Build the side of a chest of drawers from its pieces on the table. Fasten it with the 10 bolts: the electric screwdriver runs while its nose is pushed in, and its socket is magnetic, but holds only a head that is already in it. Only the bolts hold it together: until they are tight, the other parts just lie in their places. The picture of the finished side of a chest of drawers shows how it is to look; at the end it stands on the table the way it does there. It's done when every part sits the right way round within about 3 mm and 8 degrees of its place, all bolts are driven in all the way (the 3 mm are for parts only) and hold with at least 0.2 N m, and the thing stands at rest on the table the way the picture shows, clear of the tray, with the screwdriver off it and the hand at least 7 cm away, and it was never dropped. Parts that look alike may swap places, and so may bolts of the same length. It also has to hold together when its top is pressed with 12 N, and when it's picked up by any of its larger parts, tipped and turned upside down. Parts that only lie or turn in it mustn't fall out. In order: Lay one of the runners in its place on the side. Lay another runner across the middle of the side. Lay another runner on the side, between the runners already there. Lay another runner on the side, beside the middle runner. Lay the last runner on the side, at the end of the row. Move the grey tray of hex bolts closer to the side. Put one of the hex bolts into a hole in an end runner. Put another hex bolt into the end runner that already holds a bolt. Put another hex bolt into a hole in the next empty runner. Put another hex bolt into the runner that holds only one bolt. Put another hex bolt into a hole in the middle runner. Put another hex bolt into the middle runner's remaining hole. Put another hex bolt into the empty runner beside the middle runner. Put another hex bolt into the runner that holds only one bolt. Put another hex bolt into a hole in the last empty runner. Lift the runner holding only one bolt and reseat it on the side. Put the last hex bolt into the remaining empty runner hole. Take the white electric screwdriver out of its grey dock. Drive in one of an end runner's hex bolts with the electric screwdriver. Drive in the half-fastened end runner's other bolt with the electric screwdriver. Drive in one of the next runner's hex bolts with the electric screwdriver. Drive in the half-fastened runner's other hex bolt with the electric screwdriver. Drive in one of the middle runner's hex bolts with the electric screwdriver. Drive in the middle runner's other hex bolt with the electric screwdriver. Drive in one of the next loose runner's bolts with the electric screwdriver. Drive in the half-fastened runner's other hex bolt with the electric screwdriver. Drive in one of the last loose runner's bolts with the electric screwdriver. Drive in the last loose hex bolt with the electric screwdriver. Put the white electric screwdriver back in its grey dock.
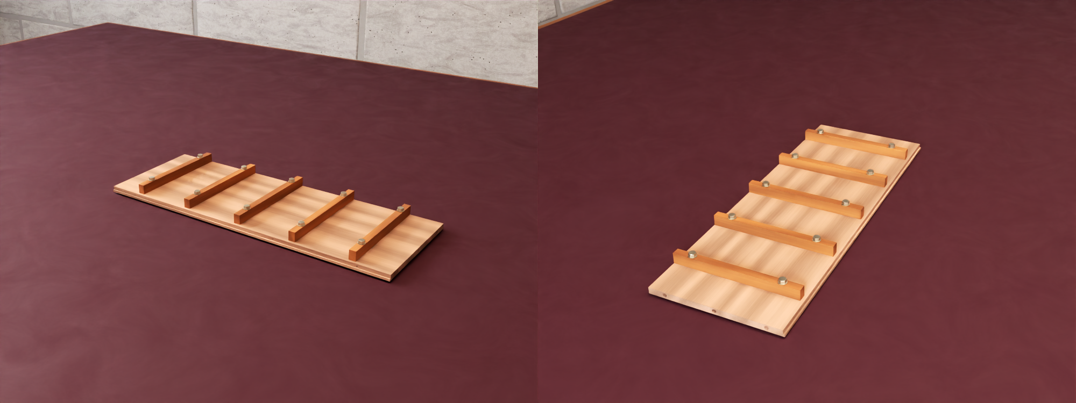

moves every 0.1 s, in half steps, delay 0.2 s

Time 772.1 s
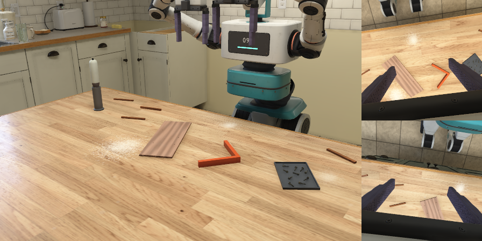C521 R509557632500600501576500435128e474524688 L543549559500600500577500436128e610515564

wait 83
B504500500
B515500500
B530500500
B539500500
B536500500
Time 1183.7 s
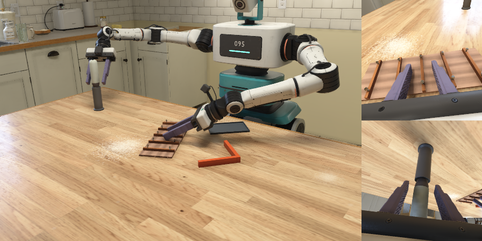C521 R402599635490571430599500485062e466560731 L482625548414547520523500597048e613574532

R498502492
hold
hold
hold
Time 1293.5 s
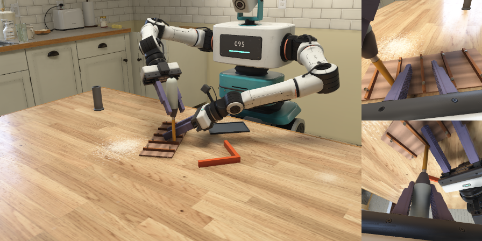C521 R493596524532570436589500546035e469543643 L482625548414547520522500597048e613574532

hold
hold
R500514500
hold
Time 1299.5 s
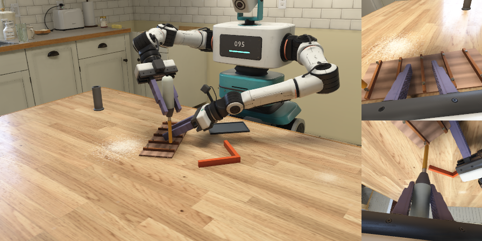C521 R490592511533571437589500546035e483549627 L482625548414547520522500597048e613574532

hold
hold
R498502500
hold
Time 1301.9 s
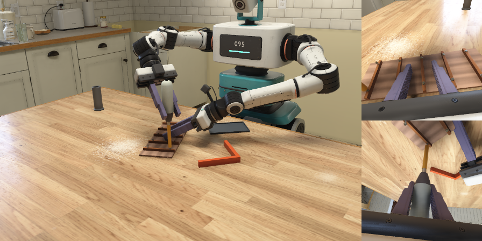C521 R490595510533570436589500546035e483551626 L482625548414547520522500597048e613574532

hold
hold
hold
hold
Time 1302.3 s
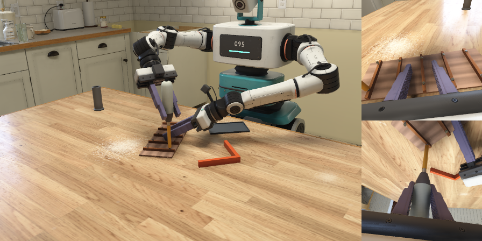C521 R490595510532570437589500546035e482551627 L482625548414547520522500597048e613574532

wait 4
R498508500
R498512500
R498516500
R498518498
hold
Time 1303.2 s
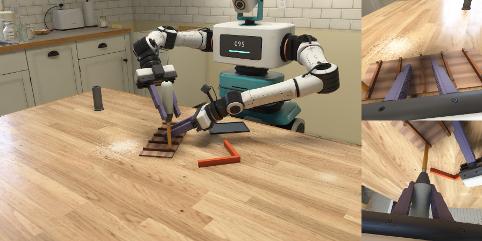C521 R490595510532570436589500546035e482551627 L482625548414547520522500597048e613574532

hold
hold
hold
hold
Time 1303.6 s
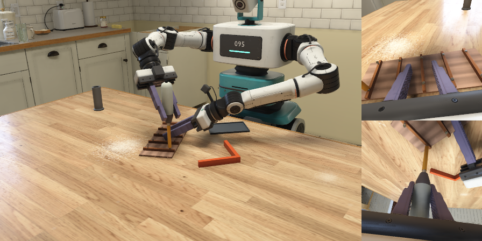C521 R490596510533570437589500546035e482551627 L482625548414547520522500597048e613574532

R500514500
hold
hold
hold
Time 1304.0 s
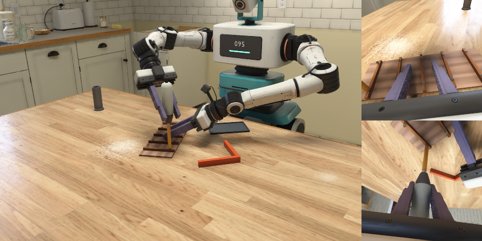C521 R490596510532570436589500545035e482551627 L482625548414547520522500597048e613574532

hold
hold
hold
hold
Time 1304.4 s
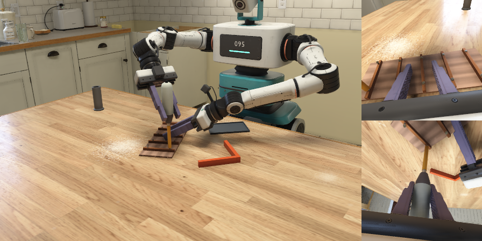C521 R490596510532570436589500545035e482551627 L482625548414547520522500597048e613574532

R500514498
hold
hold
hold
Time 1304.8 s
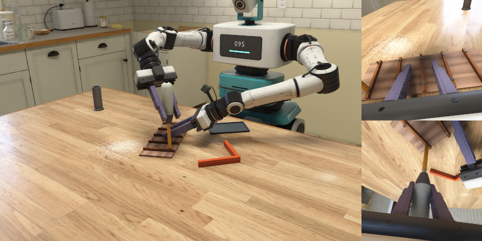C521 R490596510532570436589500545035e482551627 L482625548414547520522500597048e613574532

R498514498
hold
hold
hold
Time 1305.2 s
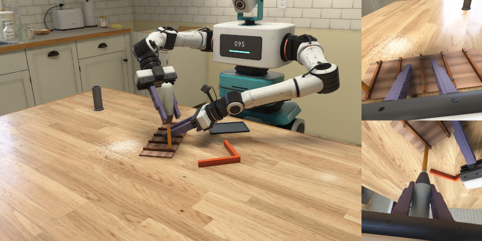C521 R490597510532570437589500546035e482551627 L482625548414547520522500597048e613574532

hold
hold
R500514500
hold
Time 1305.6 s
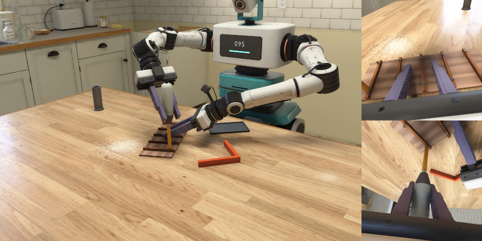C521 R490597510532570437589500546035e482551627 L482625548414547520522500597048e613574532

hold
hold
hold
R500514498
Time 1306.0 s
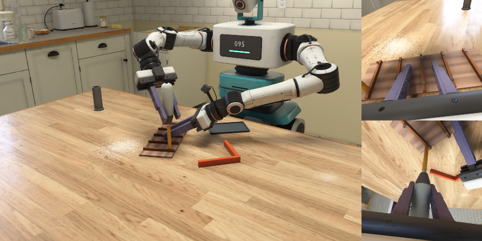C521 R490597510532570436589500545035e482551627 L482625548414547520522500597048e613574532

hold
hold
hold
hold
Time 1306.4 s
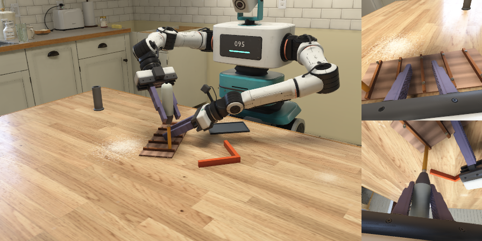C521 R490597510532570436589500545035e482551627 L482625548414547520522500597048e613574532

R498514498
hold
R500514500
hold
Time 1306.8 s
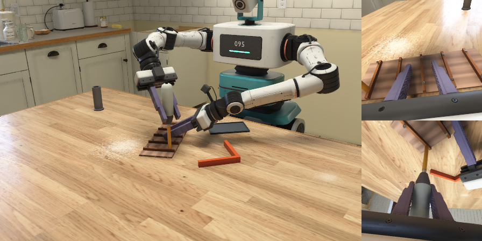C521 R490597510532570437589500546035e482552627 L482625548414547520522500597048e613574532

hold
hold
hold
R498514498
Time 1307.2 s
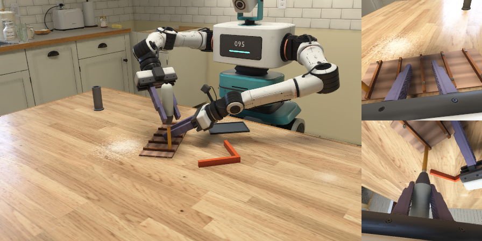C521 R490597510532570436589500545035e482552627 L482625548414547520522500597048e613574532

hold
hold
R500514498
hold
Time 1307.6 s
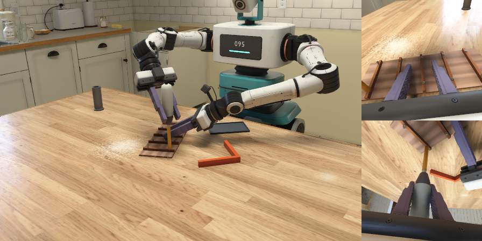C521 R489597510533570436589500546035e482552627 L482625548414547520522500597048e613574532

hold
hold
hold
hold
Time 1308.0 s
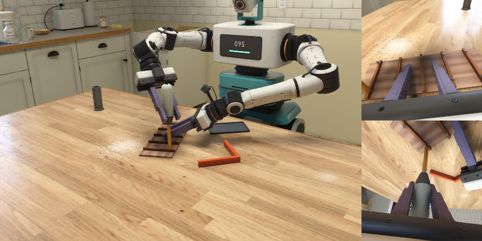C521 R490597510532570437589500546035e482552627 L482625548414547520522500597048e613574532

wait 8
R498510500
R500504500
R500498500
R500494498
R500490498
R498482500
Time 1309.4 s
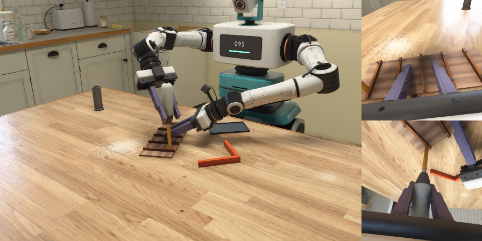C521 R490597510532570436589500546035e482551627 L482625548414547520523500597048e613574532

R498478500
R498488500
R492492500500502500500
R484488502500506500500
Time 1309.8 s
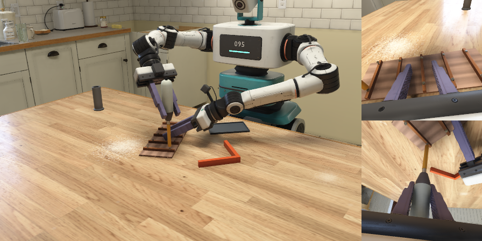C521 R490594510532570437589500546035e483550627 L482625548414547520522500597048e613574532

R472488505500510500500
R460488507500514500500
R448490509500518500500
R444496512502522500500
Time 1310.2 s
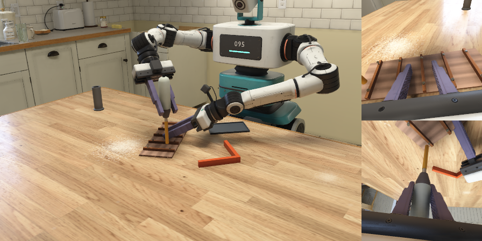C521 R486592511530571436591500542035e481548628 L482625548414547520522500597048e613574532

R446502511500520500500
R454506509500516500500
R468510507500512498500
R480508503500508500500
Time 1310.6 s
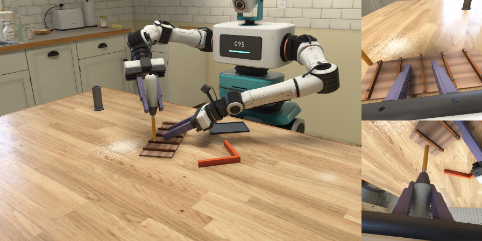C521 R475590513519571432596500528035e477545633 L482625548414547520522500597048e613574532

R488508502
R496506500500502500500
R498506500
hold
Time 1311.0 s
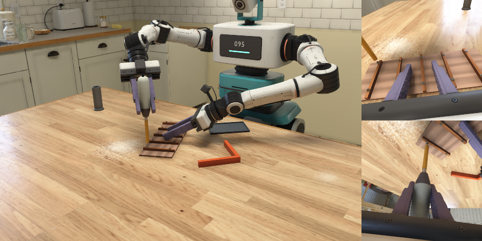C521 R470592514515571431598500521035e475545635 L482625548414547520522500597048e613574532

hold
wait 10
R500502500
R500506500
R498506498
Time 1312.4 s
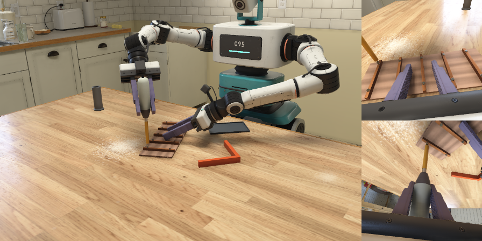C521 R470593514515570431598500521035e475545635 L482625548414547520522500597048e613574532

R498506498
R500506498
R498508500
R498506500
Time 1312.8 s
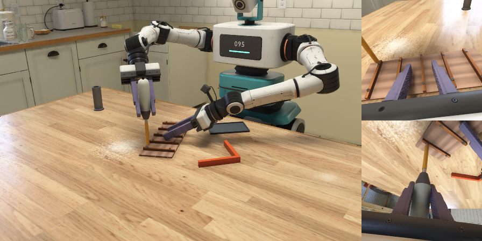C521 R470594514515570431598500521035e475546635 L482625548414547520522500597048e613574532

R498508498
hold
hold
hold
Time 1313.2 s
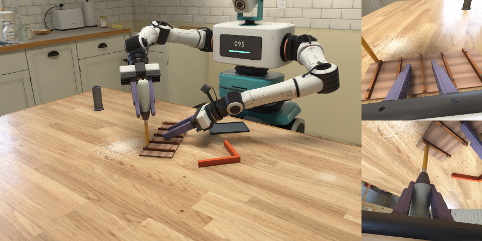C521 R469594514514570430598500521035e475546635 L482625548414547520522500597048e613574532

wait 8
R498508498
R500512498
R500514498
R500510500
R500514498
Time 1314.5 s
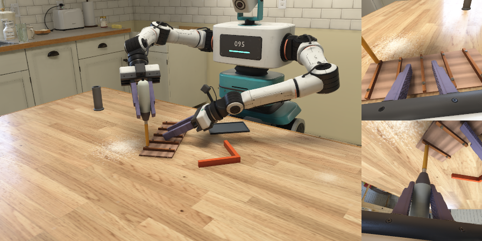C521 R469595514515570430598500521035e475547635 L482625548414547520522500597048e613574532

hold
R500512498
hold
hold
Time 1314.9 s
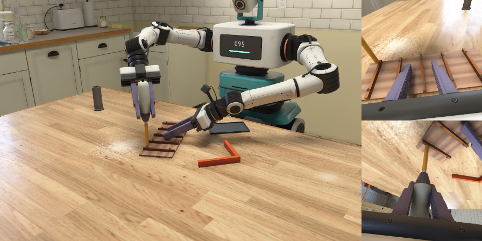C521 R469596514514570430598500521035e475547635 L482625548414547520522500597048e613574532

hold
R500508498
R500504498
R500500498
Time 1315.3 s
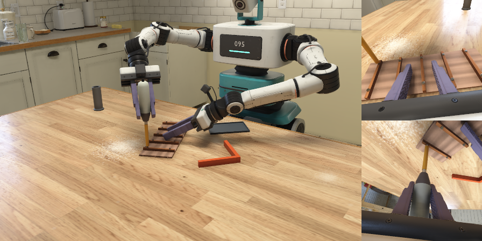C521 R469596514514570430598500521035e475547635 L482625548414547520522500597048e613574532

R500500498
hold
hold
hold
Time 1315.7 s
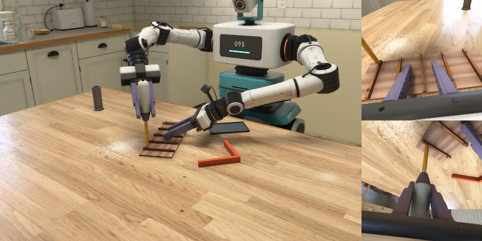C521 R469595514515570431598500521035e475547635 L482625548414547520522500597048e613574532

hold
hold
hold
R500502500
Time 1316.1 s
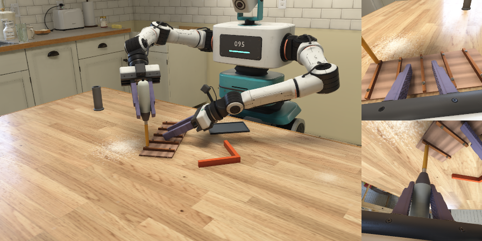C521 R469595514514571431598500521035e475547635 L482625548414547520523500597048e613574532

R500506500
R500510500
R500516498
R500518498
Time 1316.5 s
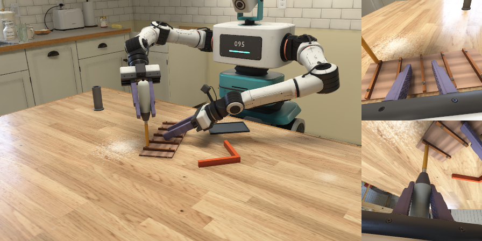C521 R469595514514570430598501521035e475546635 L482625548414547520522500597048e613574532

hold
hold
R500514498
hold
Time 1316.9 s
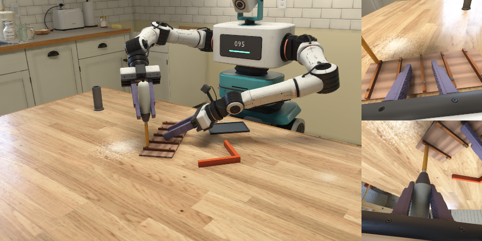C521 R469596514514570430598501521035e475547635 L482625548414547520522500597048e613574532

R500514498
hold
R500514498
hold
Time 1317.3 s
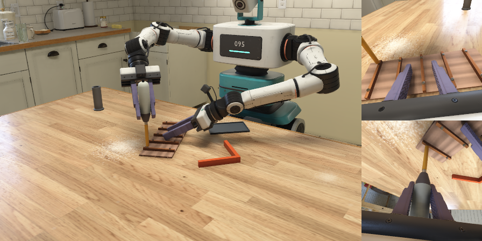C521 R469596514514570430598501521035e475547635 L482625548414547520522500597048e613574532

R500514498
hold
hold
R500514498
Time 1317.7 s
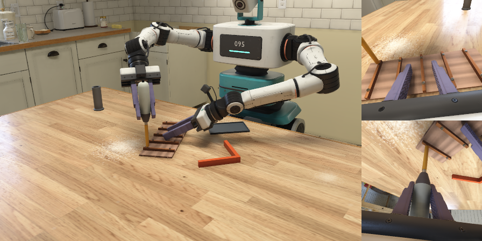C521 R469596514514570430598501521035e475547635 L482625548414547520522500597048e613574532

hold
R498514498
hold
R500514498
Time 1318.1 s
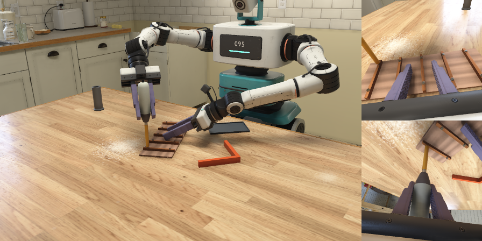C521 R469596514514570430598501521035e475547635 L482625548414547520522500597048e613574532

hold
hold
hold
R500514498
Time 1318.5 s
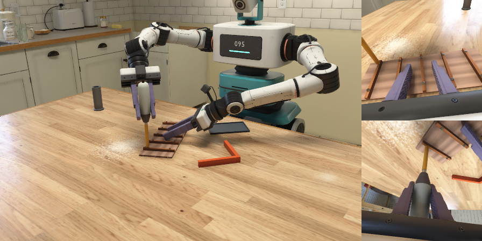C521 R469597514514570430598501521035e475547635 L482625548414547520522500597048e613574532

hold
hold
hold
R498514498
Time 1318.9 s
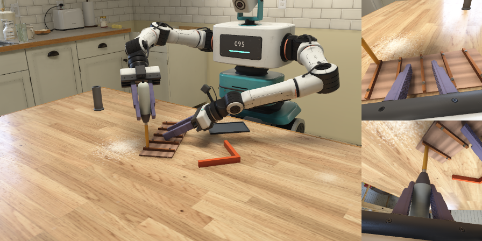C521 R469597514514570430598501521035e475547635 L482625548414547520522500597048e613574532

hold
R500514498
hold
R500514500
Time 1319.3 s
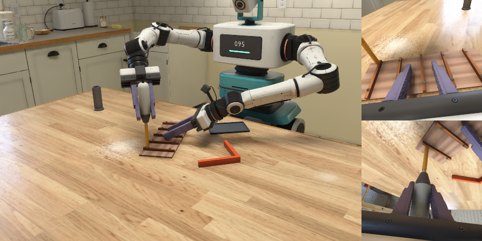C521 R469597514515570430598500521035e475548635 L482625548414547520522500597048e613574532

hold
hold
R500514498
hold
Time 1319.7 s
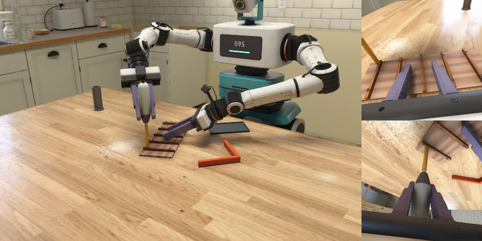C521 R469597514514570430598501521035e474547635 L482625548414547520522500597048e613574532

hold
R500514498
hold
hold
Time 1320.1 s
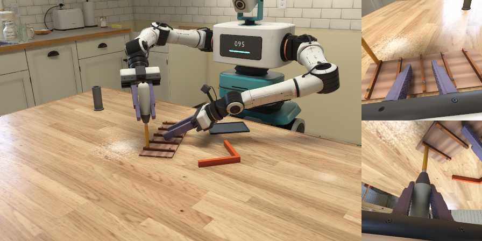C521 R469597514514570430598500521035e474547635 L482625548414547520522500597048e613574532

R500514498
hold
hold
hold
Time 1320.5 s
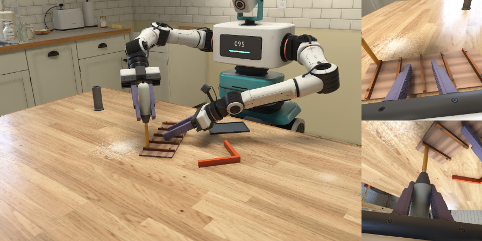C521 R469597514514570430598500521035e474548635 L482625548414547520522500597048e613574532

R500514498
hold
R500514498
hold
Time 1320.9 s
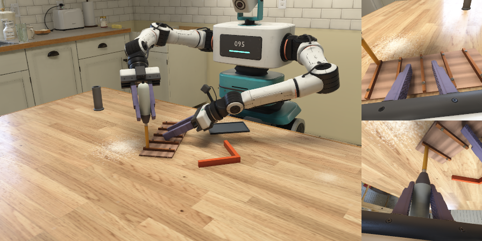C521 R469597514515570430598500521035e474548635 L482625548414547520522500597048e613574532

hold
R500516500
hold
hold
hold
